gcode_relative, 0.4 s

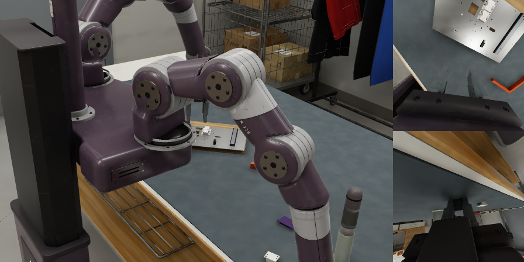R 297 -421 20, 49 50 -71, -72 70 -1, 23. L 465 246 152, 0 0 -100, 86 -51 0, 46. Base. Camera -416 -932 845, 54 71 -45, 81 -59 2

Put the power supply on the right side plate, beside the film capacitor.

T1 G91 G1 X0.5 Y0.1 Z3.9 A0.2 B0.1 C0.0 S16.7
